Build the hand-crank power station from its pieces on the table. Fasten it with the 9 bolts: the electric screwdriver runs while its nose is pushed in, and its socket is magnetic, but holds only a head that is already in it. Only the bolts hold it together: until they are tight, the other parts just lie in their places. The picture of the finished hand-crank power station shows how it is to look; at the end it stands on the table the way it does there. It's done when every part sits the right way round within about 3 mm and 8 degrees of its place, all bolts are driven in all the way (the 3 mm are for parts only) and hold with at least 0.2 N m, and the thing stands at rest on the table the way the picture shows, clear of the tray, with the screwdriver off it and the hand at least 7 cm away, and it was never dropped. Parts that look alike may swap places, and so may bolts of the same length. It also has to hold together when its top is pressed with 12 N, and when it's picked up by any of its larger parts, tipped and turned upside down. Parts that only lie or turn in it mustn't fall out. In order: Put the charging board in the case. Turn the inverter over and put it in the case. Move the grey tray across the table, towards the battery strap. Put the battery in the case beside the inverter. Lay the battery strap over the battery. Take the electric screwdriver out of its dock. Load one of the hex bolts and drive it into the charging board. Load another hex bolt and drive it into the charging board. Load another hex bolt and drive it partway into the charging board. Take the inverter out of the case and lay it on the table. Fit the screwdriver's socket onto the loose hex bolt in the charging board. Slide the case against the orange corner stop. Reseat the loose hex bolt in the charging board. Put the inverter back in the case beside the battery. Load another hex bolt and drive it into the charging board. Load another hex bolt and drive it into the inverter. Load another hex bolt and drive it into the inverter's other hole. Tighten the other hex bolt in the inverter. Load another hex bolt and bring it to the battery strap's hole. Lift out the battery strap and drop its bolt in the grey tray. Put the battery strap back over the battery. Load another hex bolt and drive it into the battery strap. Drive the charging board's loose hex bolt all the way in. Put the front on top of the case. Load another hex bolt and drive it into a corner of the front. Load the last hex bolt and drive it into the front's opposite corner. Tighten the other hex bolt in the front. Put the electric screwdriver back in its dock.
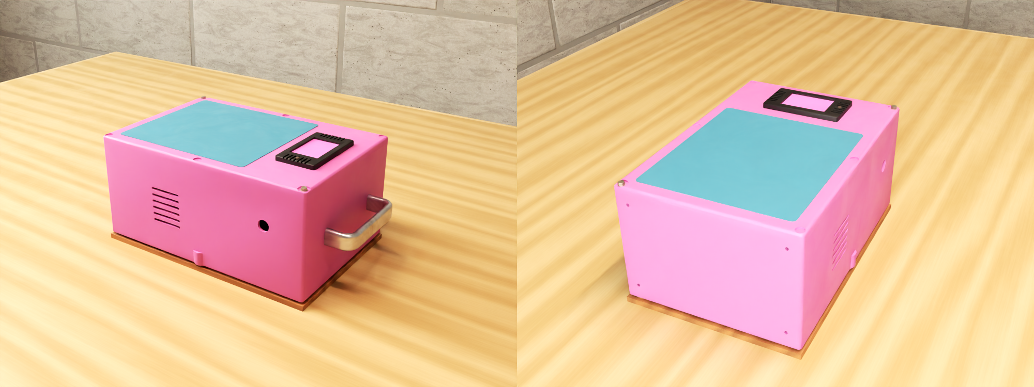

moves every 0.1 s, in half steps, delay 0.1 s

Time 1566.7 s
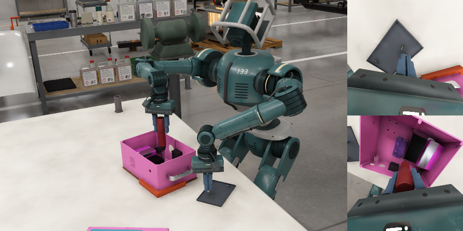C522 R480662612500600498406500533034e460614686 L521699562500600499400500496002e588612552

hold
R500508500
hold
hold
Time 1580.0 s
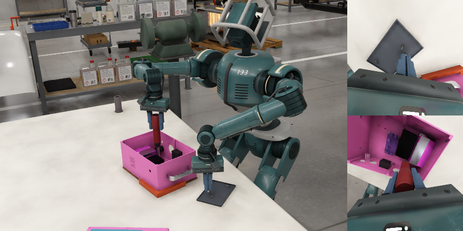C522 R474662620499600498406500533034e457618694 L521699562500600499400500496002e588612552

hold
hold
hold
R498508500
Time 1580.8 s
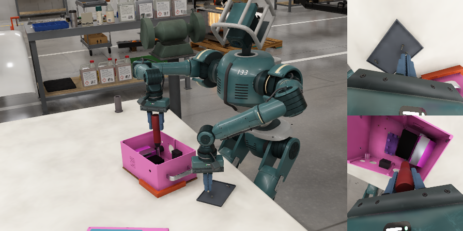C522 R474662620499600497406500533034e457619694 L521699562500600499400500496002e588612552

R498506500
hold
hold
R498508500
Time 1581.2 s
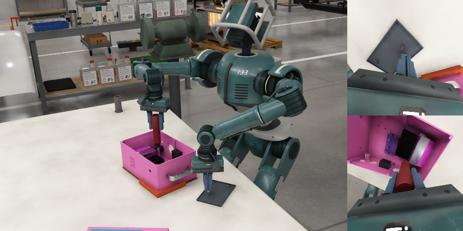C522 R474662620499600498406500533034e457619694 L521699562500600499400500496002e588612552

hold
hold
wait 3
Re500544492
hold
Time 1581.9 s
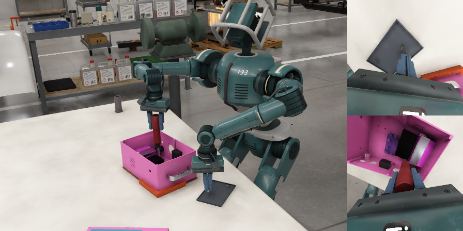C522 R474662620499600498406500533034e457619694 L521699562500600499400500496002e588612552

R498502500
R498494500
R498496500
hold
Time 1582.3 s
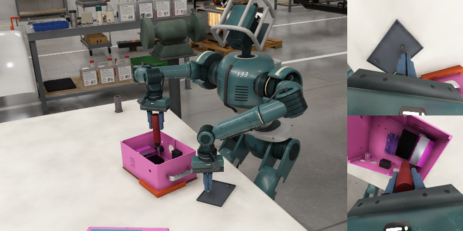C522 R474662620499600498406500533034e457624693 L521699562500600499400500496002e589613552

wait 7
R500502500
R500504500
R498506500
R498508500
hold
hold
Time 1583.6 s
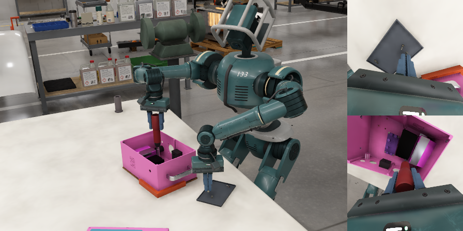C522 R474662620499600498406500533034e457624693 L521699562500600499400500496002e589613552

hold
R498508500
hold
hold
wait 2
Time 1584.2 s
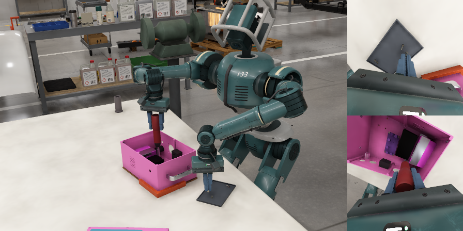C522 R474662620499600498405500533034e457624693 L521699562500600499400500496002e589613552

hold
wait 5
Re500514500
hold
hold
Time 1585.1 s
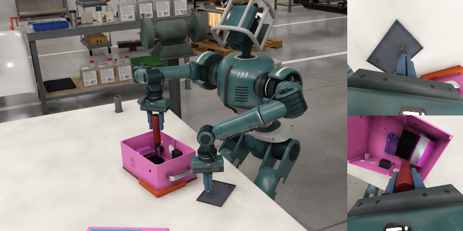C522 R474662620499600498406500533034e457625693 L521699562500600499400500496002e589614552

hold
hold
hold
L500500500502502500500
R498502500 L500498504504508502500
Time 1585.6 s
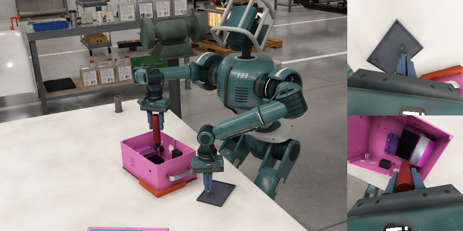C522 R474662620499600498406500533034e457625693 L521699562500600499400500496002e589614552

R498494500e500482504 L502496508508518506500
R498480500e502468502 L503492514513532515500
R498462500e504460500 L505486518517544521500
R500434500e508442498 L509484524519552525500
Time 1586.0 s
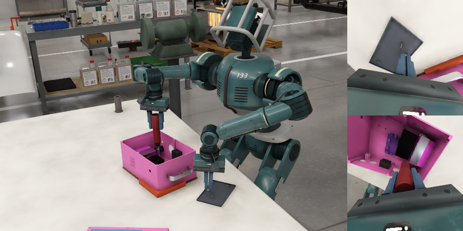C522 R474661620500600498406500533034e457623693 L522698564494600507401493513002e593615551

R502420500e512430498 L509482526521556527500
R500412502e518420503 L509484526519556531500
R502404500e526414501 L509484524517556535500
R512400496e532412497 L511482524515554539500
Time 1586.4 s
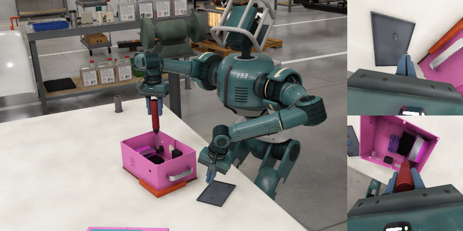C522 R474644620499600498406499533034e459609693 L524694570480595526418470548002e605620550

R524410491500502500500e534426487 L511480526515554541500
R545434482 L511478526510552542500
R565460474e537454469 L511480524508550544500
R585478469 L511478524508548548500
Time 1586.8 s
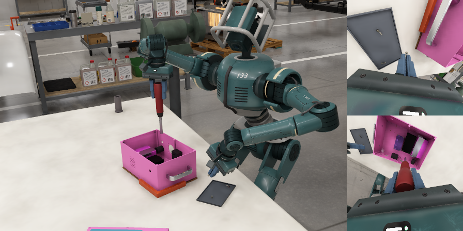C522 R481627617499600498406500534034e466594691 L526689575467583544454445570002e616626550

R595486465e542466458 L511478524506546550500
R599494464 L511480524504544552500
R597494462 L513480525502540554500
R599492464 L513478525502538558500
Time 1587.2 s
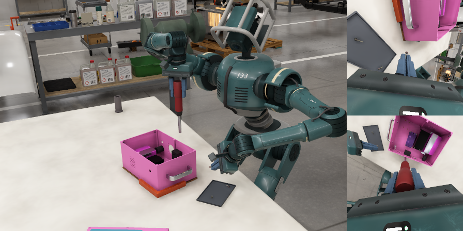C522 R501625610499600498406499534034e475587682 L528685580456567560501434575002e624631551

R599490464 L513476523500534560500
R597492464 L511476522498532562500
R589500465 L511476524498528562500
R571508473 L513476525498526562500
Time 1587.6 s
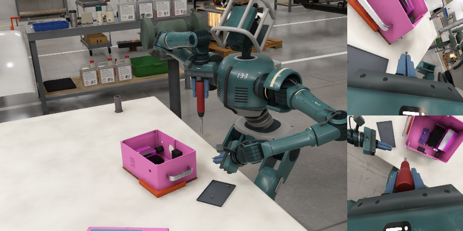C522 R522624602499600499406499534034e486584670 L531680585447546571547445570002e631636554

R547514482 L513476523496522564500
R524514491500500500500 L513476521494518566500
R508512496 L511478522496514564500
L505480526496510554500
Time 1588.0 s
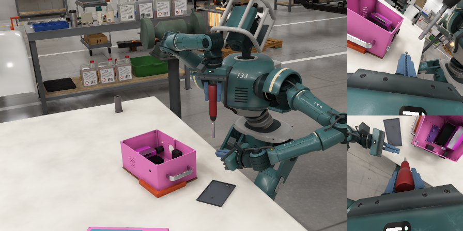C522 R530626599498600499406499534034e493584664 L533675590442523578575476562002e635639556

L495482530496508542500e494508500
L487486534497504526500
R500498500 L483492533497502514500
L483496525
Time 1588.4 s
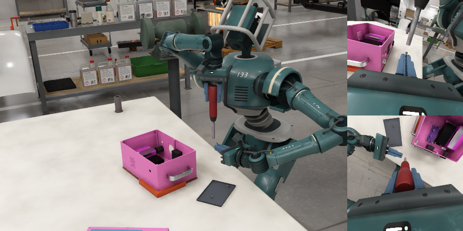C522 R530627599498600499406499534034e492584664 L532671597442509581581498559002e635641556

L489498518
L496500508
hold
L500500500
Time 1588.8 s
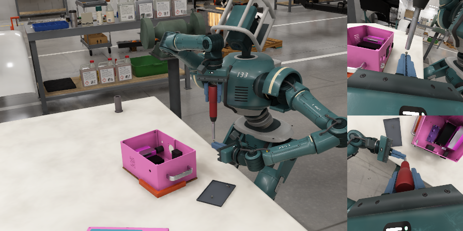C522 R530627599498600499406499534034e492584664 L530671600442509581581500558002e633643556

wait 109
R500502500
R502506502
R502508502
R502508500
R500510498
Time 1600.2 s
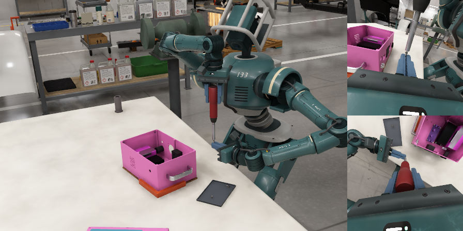C522 R531628599498600499406499534034e492584664 L530671600442509581581500558002e633643556

R500512500
R500512500
R500514500
R500514500
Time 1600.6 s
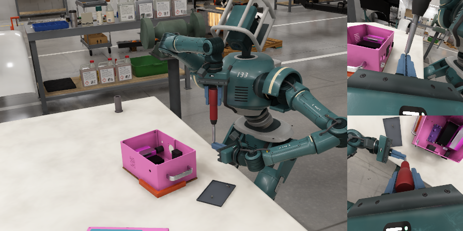C522 R531630599499600498406499534034e491585663 L530672600442509581581500558002e633643556

R500516500
hold
hold
hold
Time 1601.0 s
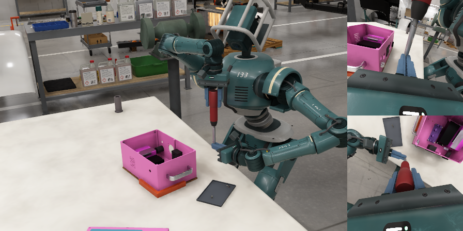C522 R531632599499600498406499534034e491585663 L530672600442510581581500559001e633643556

hold
hold
hold
R500500500
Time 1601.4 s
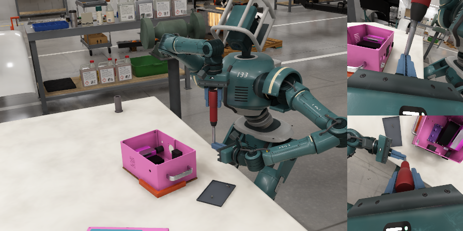C522 R531632599499600499406499534034e491585663 L530671600442509581581500558002e633643556

R500494500
hold
R502500500
hold
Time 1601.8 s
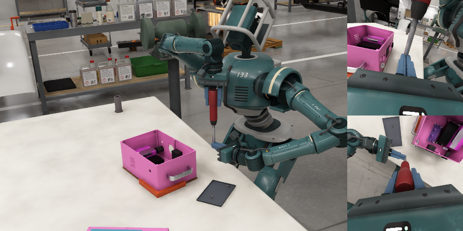C522 R531631599499600499406499534034e491585663 L530671600442509581581500558001e633643556

hold
hold
hold
hold
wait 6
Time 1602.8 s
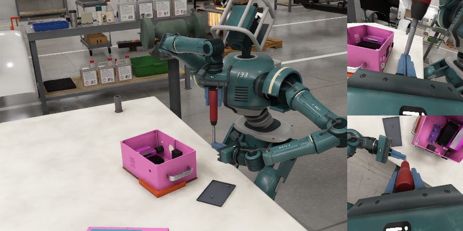C522 R531631599498600499406499534034e491585663 L530671600442509581581500558001e633643556

hold
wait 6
L500500500500500500514
L500498500500500500508
hold
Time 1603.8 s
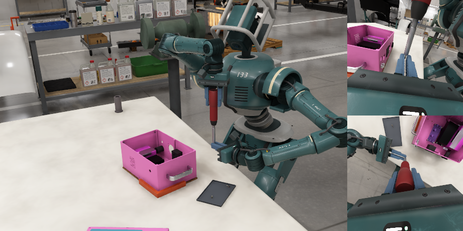C522 R531631599498600499406499534034e491585663 L530671600442509581581500558010e633643556

hold
L500500500500500500497
hold
hold
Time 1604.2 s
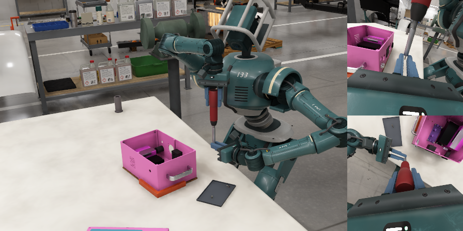C522 R531631599498600499406499534034e491585663 L530671600442509581581500558010e633643556

R500492500 L500500498
R500486500 L502500496
R500478502 L504502494
R500474502 L506502492500500500504
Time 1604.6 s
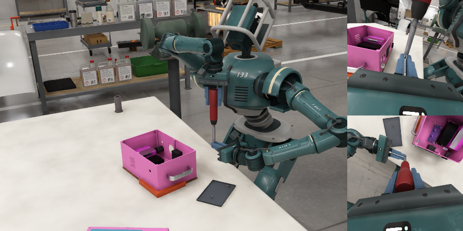C522 R531630599499600499406499534034e492585663 L530671599442509581581500558004e633643556

R500478500 L506500494
R500486500 L504500496
R500492500
hold
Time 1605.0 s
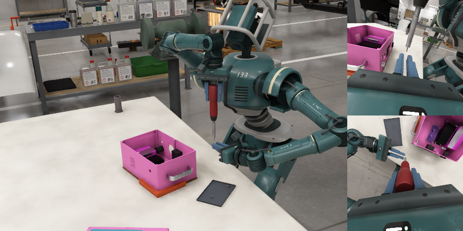C522 R531626599499600499406499534034e493583664 L531671598442509581581500558009e634642556

hold
hold
hold
hold
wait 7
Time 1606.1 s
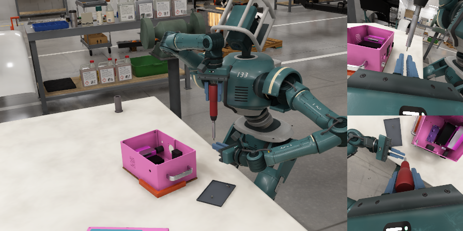C522 R531626599498600499406499534034e493583664 L531671598442509581581500558009e634642556

hold
hold
hold
hold
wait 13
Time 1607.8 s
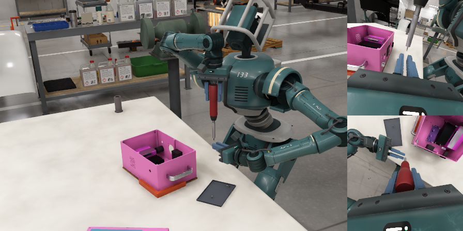C522 R531626599498600499406499534034e493583664 L531671598442509581581500558009e634642556

hold
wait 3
R494498504
R484498509
R463498519
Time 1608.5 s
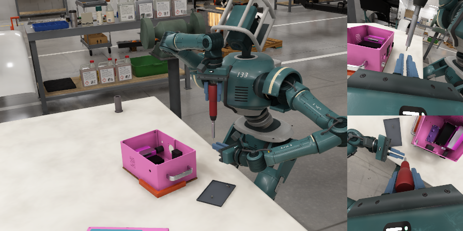C522 R530626599498600498406499534034e492583664 L531671598442509581581500558009e634642556

R441498530
R422498539
R414500545
R410500545
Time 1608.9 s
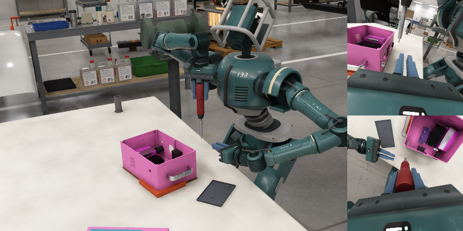C522 R517626606499600498406499534034e484584671 L531671598442509581581500558009e634642556

R408498545
R406498545
R408500545500498500500e464516563 L500500500
R408500545
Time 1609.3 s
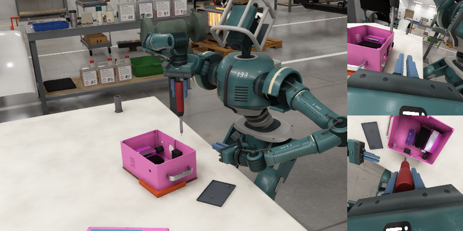C522 R497626615499600498406499534034e473587684 L531671598442509581581500558009e634642556

R412498547
R416504545
R424514541
R441528530
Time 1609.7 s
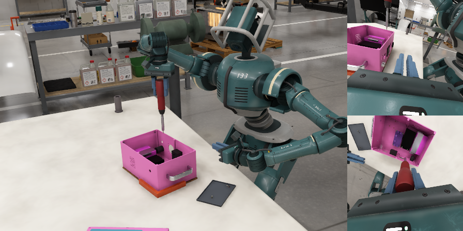C522 R478628625499600498406500533034e466592696 L531671598442509581581500558009e634643556

R463546519
R482562509
R492572506e485528513
R498572504500500498500 Le496494498
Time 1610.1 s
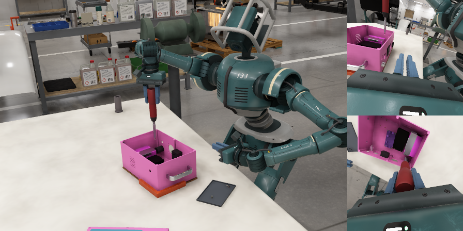C522 R471639629499600498406499533034e461598703 L531671598442509581581500558009e634643556

R500564502
R500552500
R502542500
R502530500
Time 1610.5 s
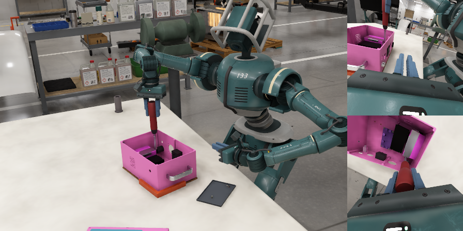C522 R471652629500600498406500533034e459603704 L531671598442509581581500558009e634642556

R500518500
R500510502
hold
hold
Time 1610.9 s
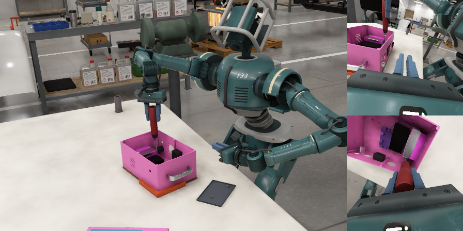C522 R471656629500600498406500533034e458606705 L531671598442509581581500558009e634642556

hold
hold
hold
hold
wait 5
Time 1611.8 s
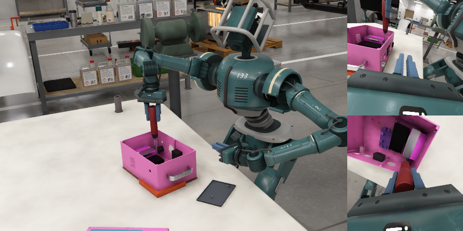C522 R471656629500600498406500533034e458606705 L531671598442509581581500558009e634642556

hold
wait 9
R496500498
R492502496
R492504496
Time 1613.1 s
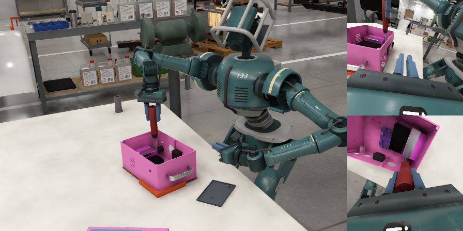C522 R471656629500600498406500533034e458606705 L531671598442509581581500558009e634642556

R496504498
R500504500
R500504500
R500504500
